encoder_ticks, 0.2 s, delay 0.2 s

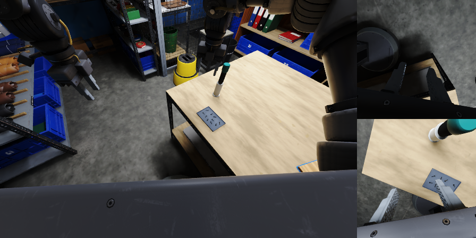R joints 115 10 -122 68 -73 33 -12, 629 -167 219, 0 0 -100, -36 -93 -1, 70. L joints 136 39 -121 120 -73 29 73, 448 291 277, 0 1 -100, 100 -5 0, 40. Torso joints 660. Base. Camera 120 -3 582, 54 -3 -84, -5 -100 0
3358,2157,659,2826,1216,2424,1913,70,3594,2494,669,3415,1217,2382,2874,40,660,0,0,2048

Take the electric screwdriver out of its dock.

3373,2171,564,2675,1168,2515,1989,70,3591,2494,668,3416,1218,2378,2875,40,662,0,0,2048
